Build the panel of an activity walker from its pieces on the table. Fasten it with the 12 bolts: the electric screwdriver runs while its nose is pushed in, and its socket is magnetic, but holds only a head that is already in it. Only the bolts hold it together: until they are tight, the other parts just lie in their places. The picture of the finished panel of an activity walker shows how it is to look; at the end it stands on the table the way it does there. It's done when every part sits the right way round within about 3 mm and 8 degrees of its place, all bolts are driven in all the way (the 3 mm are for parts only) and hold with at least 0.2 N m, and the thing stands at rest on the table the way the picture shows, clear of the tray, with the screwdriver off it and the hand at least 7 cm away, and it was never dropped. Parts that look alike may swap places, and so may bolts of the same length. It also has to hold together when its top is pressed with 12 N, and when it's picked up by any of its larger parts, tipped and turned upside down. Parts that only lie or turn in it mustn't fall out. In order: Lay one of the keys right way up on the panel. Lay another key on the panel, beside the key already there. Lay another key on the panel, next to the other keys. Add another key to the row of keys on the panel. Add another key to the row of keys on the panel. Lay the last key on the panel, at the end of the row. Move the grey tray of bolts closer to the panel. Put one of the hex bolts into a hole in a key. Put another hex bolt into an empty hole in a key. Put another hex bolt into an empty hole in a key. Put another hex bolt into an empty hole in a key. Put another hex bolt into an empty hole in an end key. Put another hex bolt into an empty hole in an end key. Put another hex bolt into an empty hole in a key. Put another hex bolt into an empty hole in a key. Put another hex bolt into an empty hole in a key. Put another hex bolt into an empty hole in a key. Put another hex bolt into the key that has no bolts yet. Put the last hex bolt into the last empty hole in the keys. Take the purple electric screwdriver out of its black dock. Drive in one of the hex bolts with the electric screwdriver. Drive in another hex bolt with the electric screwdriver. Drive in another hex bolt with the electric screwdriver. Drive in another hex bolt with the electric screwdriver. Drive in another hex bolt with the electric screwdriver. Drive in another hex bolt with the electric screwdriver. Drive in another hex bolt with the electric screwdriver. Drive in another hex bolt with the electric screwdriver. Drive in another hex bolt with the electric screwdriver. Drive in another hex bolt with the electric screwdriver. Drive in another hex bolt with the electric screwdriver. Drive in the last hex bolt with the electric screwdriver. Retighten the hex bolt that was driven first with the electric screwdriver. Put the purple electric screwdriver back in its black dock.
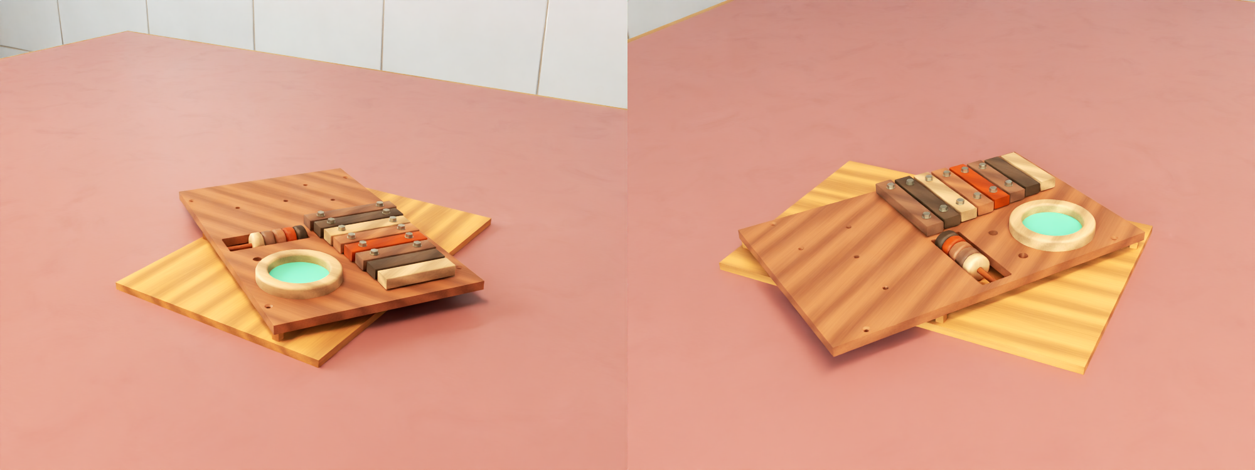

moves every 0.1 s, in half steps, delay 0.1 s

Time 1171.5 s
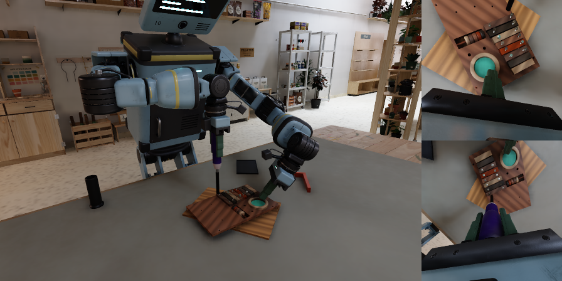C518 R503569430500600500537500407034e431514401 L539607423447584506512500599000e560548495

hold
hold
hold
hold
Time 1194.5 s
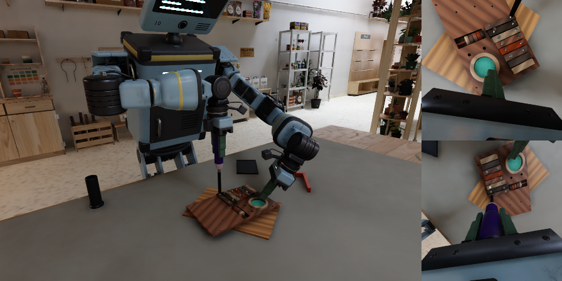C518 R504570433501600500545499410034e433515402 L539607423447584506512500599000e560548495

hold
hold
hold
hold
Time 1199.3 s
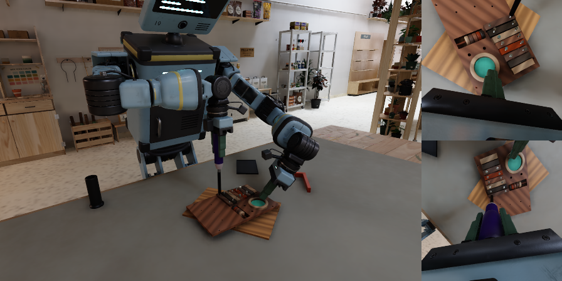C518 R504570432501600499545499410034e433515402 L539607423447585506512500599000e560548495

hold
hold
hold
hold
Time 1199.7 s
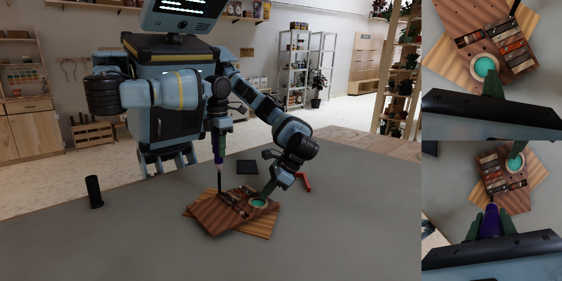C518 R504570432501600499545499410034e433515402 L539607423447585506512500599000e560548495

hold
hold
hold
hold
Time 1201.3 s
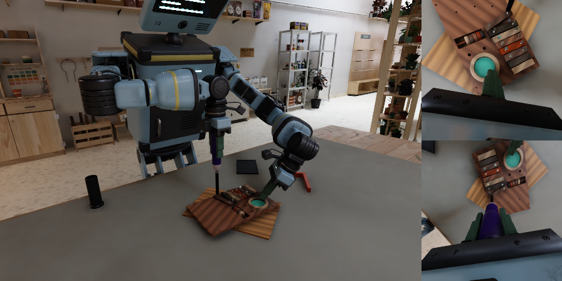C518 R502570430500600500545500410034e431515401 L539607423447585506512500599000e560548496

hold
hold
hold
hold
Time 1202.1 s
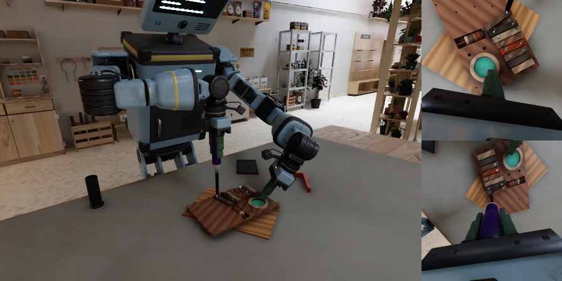C518 R502570430500600500545500410034e431514401 L539607423447585506512500599000e560548496

hold
hold
hold
hold
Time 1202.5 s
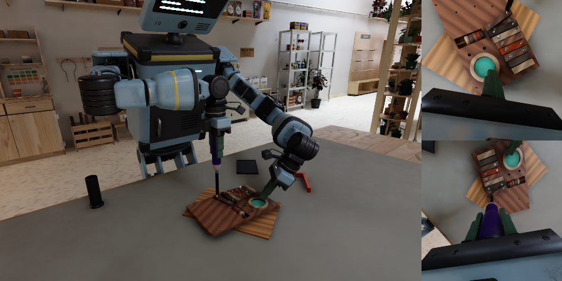C518 R502570430500600500545500410034e431514401 L539607423447585506512500599000e560548495

hold
hold
hold
hold
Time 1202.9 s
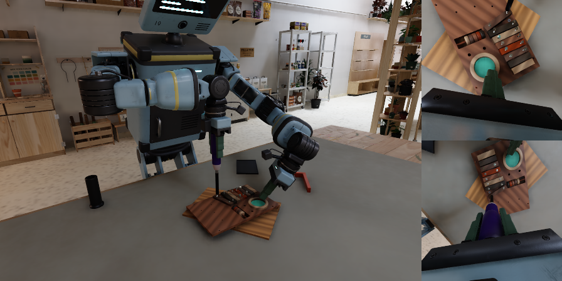C518 R502570430500600500545500410034e431514401 L539607423447585506512500599000e560548496

hold
hold
hold
hold
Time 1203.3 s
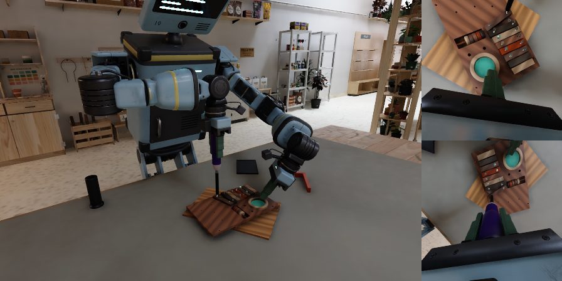C518 R502570430500600500545500410034e431514401 L539607423447585506512500599000e560548496

hold
hold
hold
hold
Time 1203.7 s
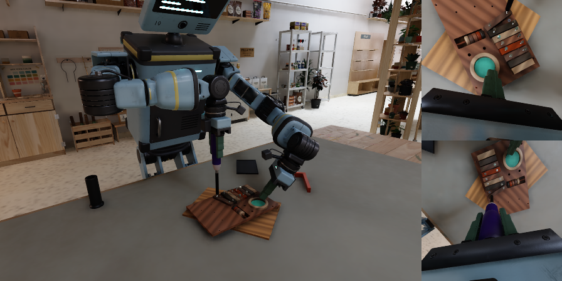C518 R502570430500600500545500410034e431514401 L539607423447585506512500599000e560548496

hold
hold
hold
hold
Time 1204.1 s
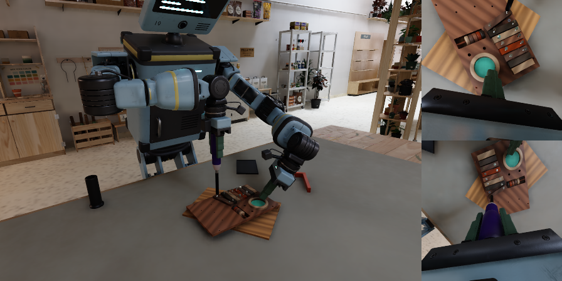C518 R502570430500600500545500410034e431514401 L539607423447585506512500599000e560548496

hold
hold
hold
hold
hold
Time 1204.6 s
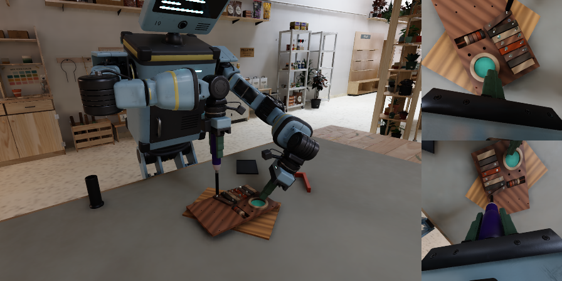C518 R502570430500600500545500410034e431514401 L539607423447585506512500599000e560548496

hold
hold
hold
hold
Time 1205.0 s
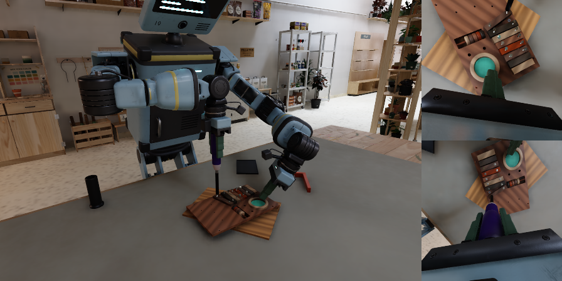C518 R502570430500600500545500410034e431514401 L539607423447585506512500599000e560548496

hold
hold
hold
hold
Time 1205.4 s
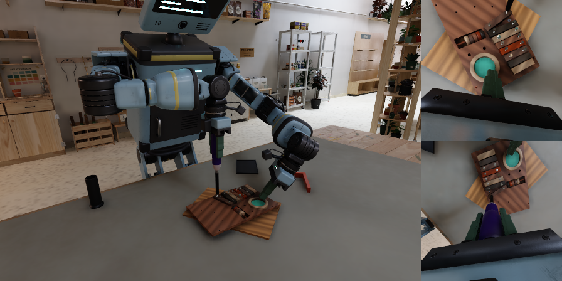C518 R502570430500600500545500410034e431514401 L539607423447585506512500599000e560548496

hold
hold
hold
R502500499499506498500
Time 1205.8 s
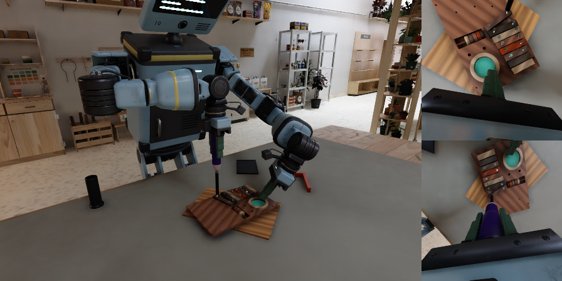C518 R502570430500600500545500410034e431514401 L539607423447585506512500599000e560548496

R502498499499514498500
R503498500499524498500
R506498501499532498500
R504498502500528500500
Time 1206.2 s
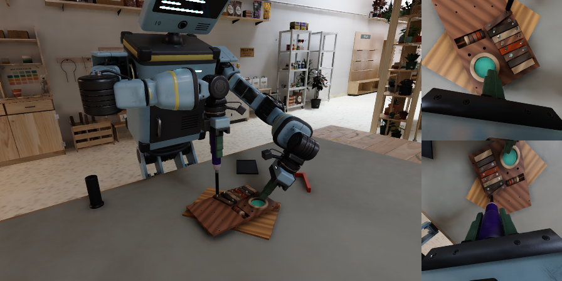C518 R502570430500600500535500406034e431515401 L539607423447585506512500599000e560548496

R503498500500520500500
R503498500499512498500
hold
hold
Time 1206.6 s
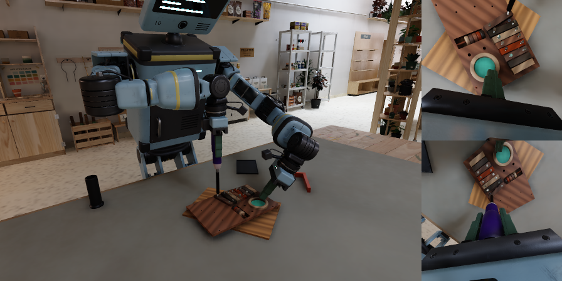C518 R503569430501600499519499402034e431515401 L539607423447585506512500599000e560548496

hold
hold
hold
hold
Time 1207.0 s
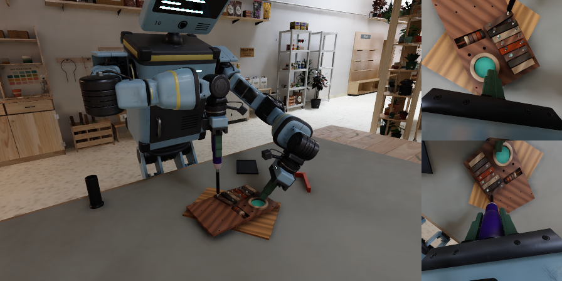C518 R503569430501600499519499402034e431515401 L539607423447585506512500599000e560548496

hold
hold
hold
R502500499
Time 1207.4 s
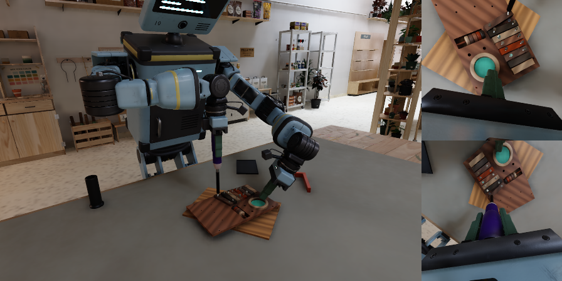C518 R503569430501600499519499402034e431515401 L539607423447585506512500599000e560548496

hold
hold
hold
hold
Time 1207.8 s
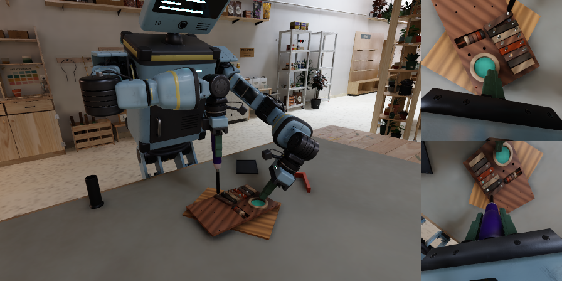C518 R503569430501600499519499402034e431515401 L539607423447585506512500599000e560548496

hold
hold
hold
hold
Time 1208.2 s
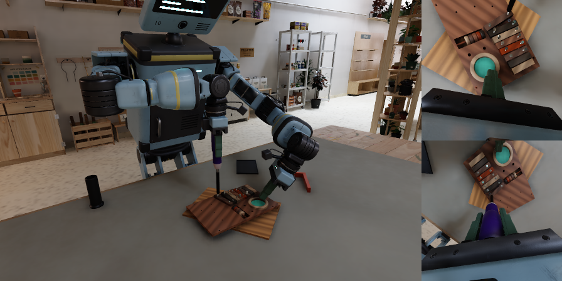C518 R503569430501600499519499402034e431515401 L539607423447585506512500599000e560548496

hold
hold
hold
hold
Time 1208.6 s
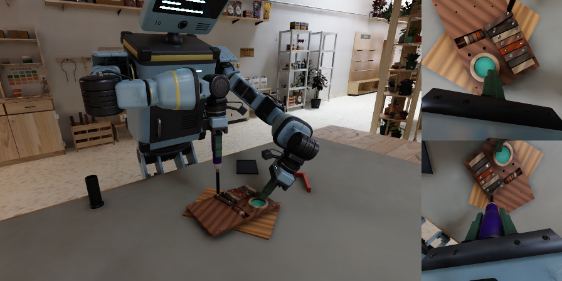C518 R503569430501600499519499402034e431515401 L539607423447585506512500599000e560548495

hold
hold
hold
hold
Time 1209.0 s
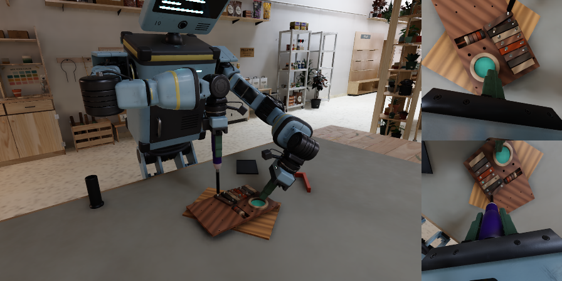C518 R503569430501600499519499402034e431515401 L539607423447585506512500599000e560548495

hold
hold
hold
hold
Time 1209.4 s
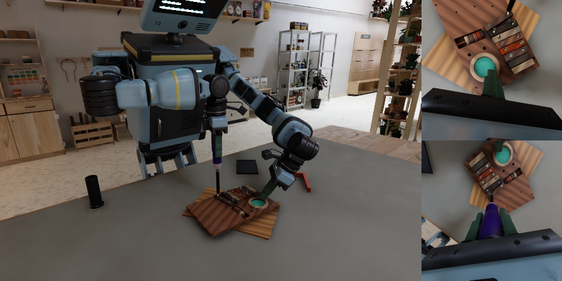C518 R503569430501600499519499402034e431515401 L539607423447585506512500599000e560548495

hold
hold
hold
hold
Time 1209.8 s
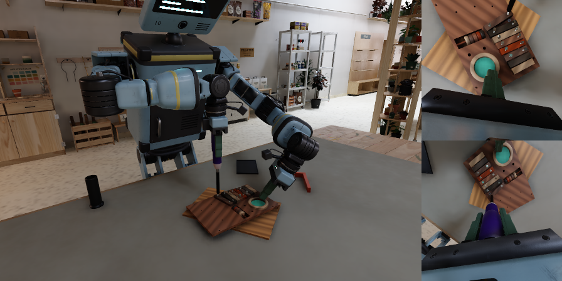C518 R503569430501600499519499402034e431515401 L539607423447585506512500599000e560548495

hold
hold
hold
hold
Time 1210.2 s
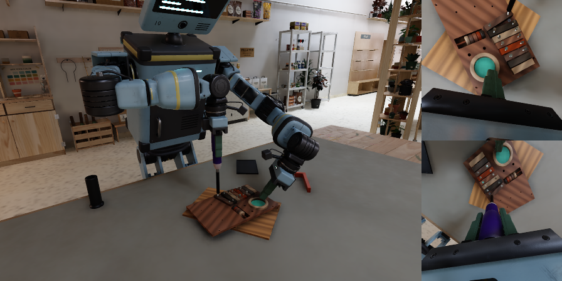C518 R503569430501600499519499402034e431515401 L539607423447585506512500599000e560548496

hold
hold
hold
hold
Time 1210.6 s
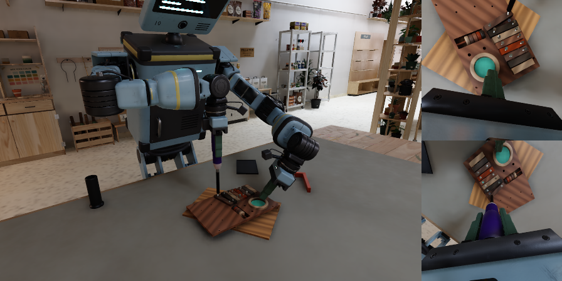C518 R503569430501600499519499402034e431515401 L539607423447585506512500599000e560548496

hold
hold
hold
hold
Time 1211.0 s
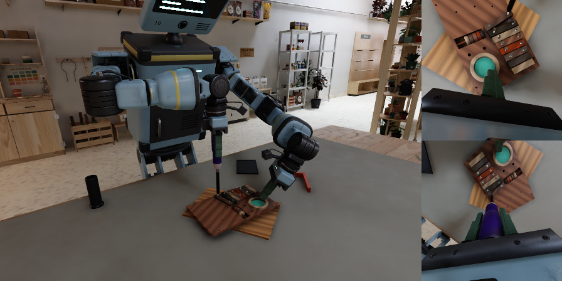C518 R503569430501600499519499402034e431515401 L539607423447585506512500599000e560548496

hold
hold
hold
hold
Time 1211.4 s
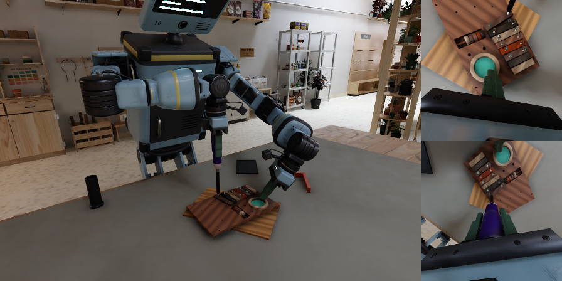C518 R503569430501600499519499402034e431515401 L539607423447585506512500599000e560548496

hold
hold
hold
hold
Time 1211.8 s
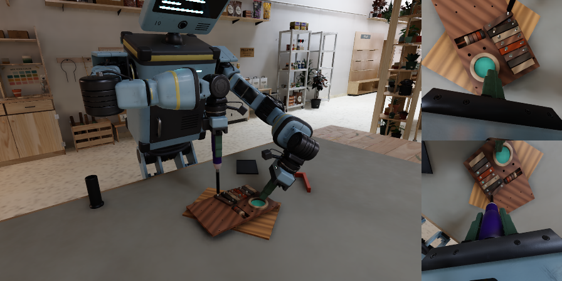C518 R503569430501600499519499402034e431515401 L539607423447585506512500599000e560548496

hold
hold
hold
hold
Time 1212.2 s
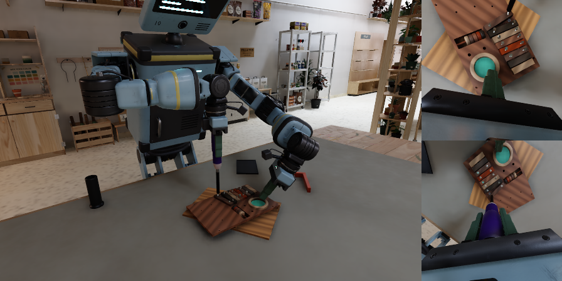C518 R503569430501600499519499402034e431515401 L539607423447585506512500599000e560548496

hold
hold
hold
hold
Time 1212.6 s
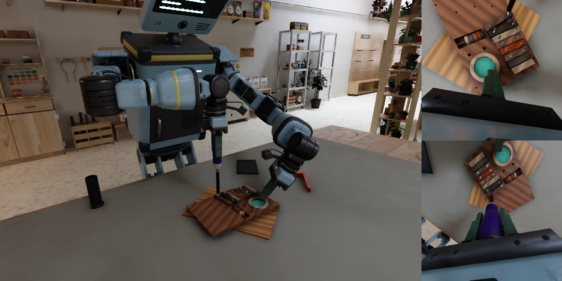C518 R503569430501600499519499402034e431515401 L539607423447585506512500599000e560548496

hold
hold
hold
hold
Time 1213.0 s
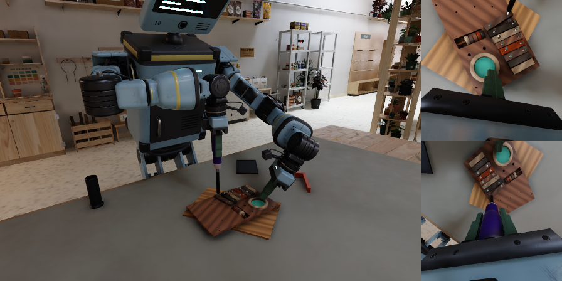C518 R503569430501600499519499402034e431515401 L539607423447585506512500599000e560548496

hold
hold
hold
hold
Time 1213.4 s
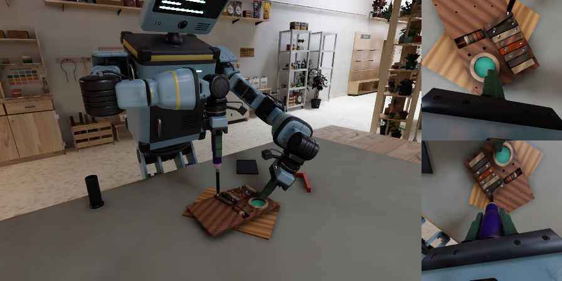C518 R503569430501600499519499402034e431515401 L539607423447585506512500599000e560548496

hold
hold
hold
hold
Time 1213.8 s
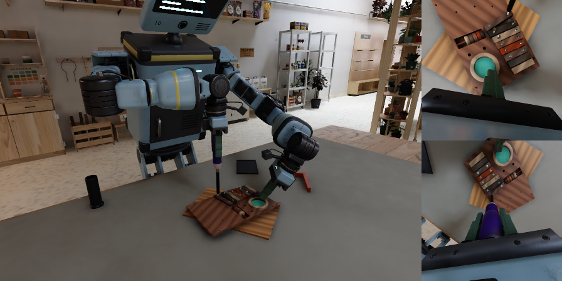C518 R503569430501600499519499402034e431515401 L539607423447585506512500599000e560548496

hold
hold
hold
hold
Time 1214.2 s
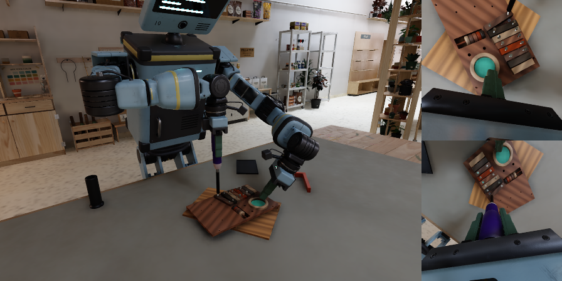C518 R503569430501600499519499402034e431515401 L539607423447585506512500599000e560548496

hold
hold
hold
hold
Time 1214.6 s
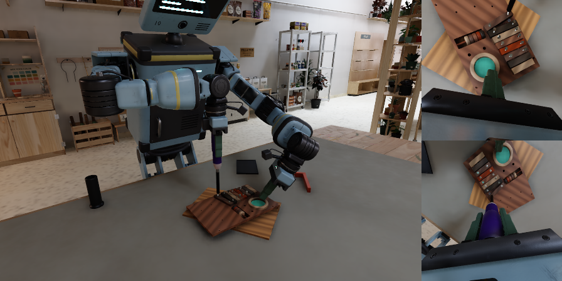C518 R503569430501600499519499402034e431515401 L539607423447585506512500599000e560548496

hold
hold
hold
hold
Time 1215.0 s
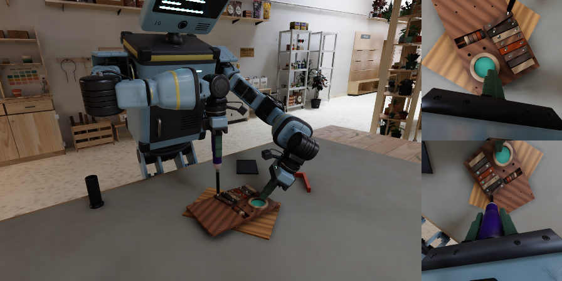C518 R503569430501600499519499402034e431515401 L539607423447585506512500599000e560548496

hold
hold
hold
hold
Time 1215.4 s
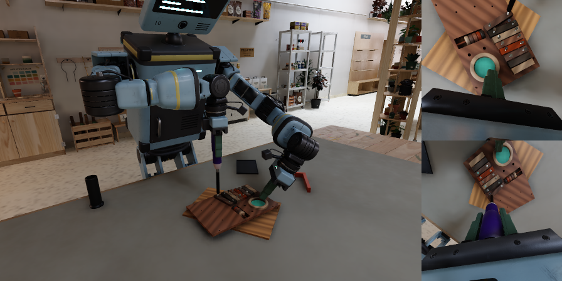C518 R503569430501600499519499402034e431515401 L539607423447585506512500599000e560548496

hold
hold
hold
hold
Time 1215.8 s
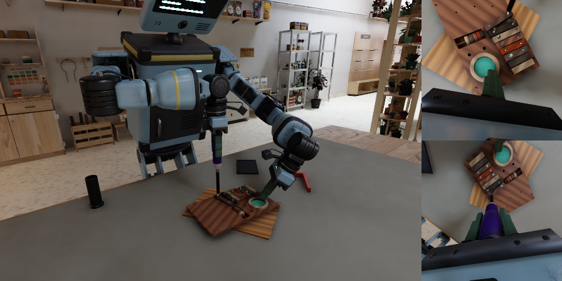C518 R503569430501600499519499402034e431515401 L539607423447585506512500599000e560548496

hold
hold
hold
hold
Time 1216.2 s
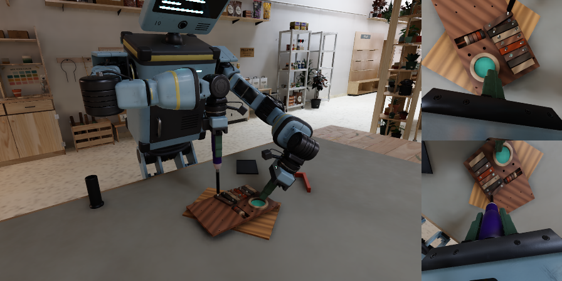C518 R503569430501600499519499402034e431515401 L539607423447585506512500599000e560548496

hold
hold
hold
hold
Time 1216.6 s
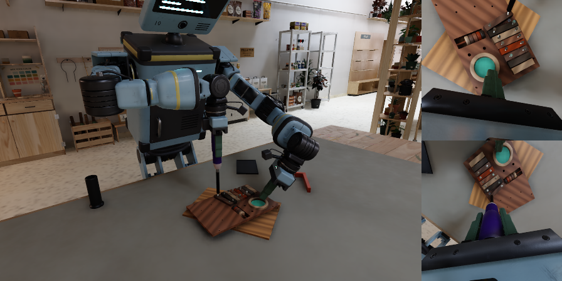C518 R503569430501600499519499402034e431515401 L539607423447585506512500599000e560548496

hold
hold
hold
hold
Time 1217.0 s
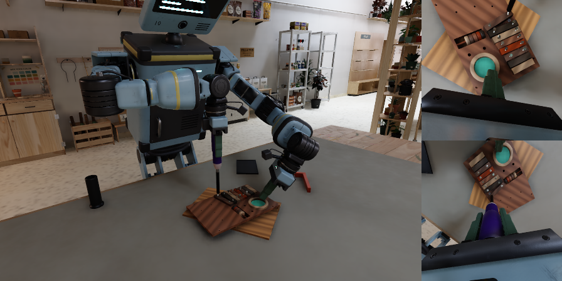C518 R503569430501600499519499402034e431515401 L539607423447585506512500599000e560548496

hold
hold
hold
hold
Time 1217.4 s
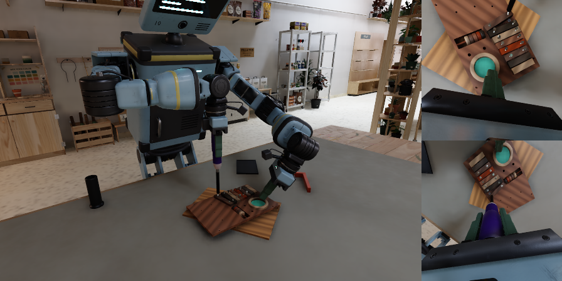C518 R503569430501600499519499402034e431515401 L539607423447585506512500599000e560548496

hold
hold
hold
hold
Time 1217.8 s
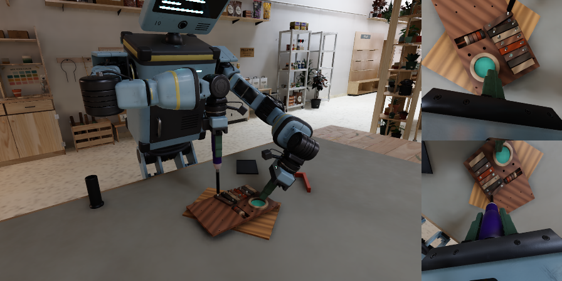C518 R503569430501600499519499402034e431515401 L539607423447585506512500599000e560548496

hold
hold
hold
hold
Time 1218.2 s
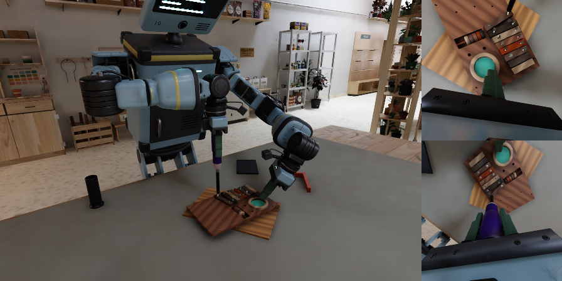C518 R503569430501600499519499402034e431515401 L539607423447585506512500599000e560548496

hold
hold
hold
hold
